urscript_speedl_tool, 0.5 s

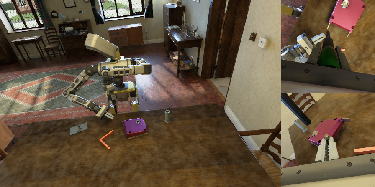R -327 867 947, 85 32 -42, -51 29 -81, 5. L -283 656 944, 1 100 1, 44 0 -90, 35. Base. Camera 987, -6 57 82, 99 11 0

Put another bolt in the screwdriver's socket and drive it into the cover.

speedl(in_tool([0.027, -0.038, 0.046, 0.14, 0.22, -0.57]), a=5) # right
rq_move(255) # right
speedl(in_tool([0.000, 0.000, 0.000, 0.00, 0.00, 0.00]), a=5) # left
rq_move(255) # left
set_base([0.000, 0.000, 0.000])
